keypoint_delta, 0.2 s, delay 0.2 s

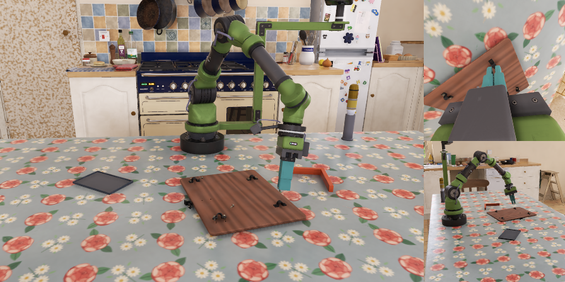R 184 370 791, -11 96 -24, -4 -25 -97, 6. Camera 433, 0 31 95, 100 -1 0

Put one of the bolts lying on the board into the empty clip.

R540505484460495531474507543
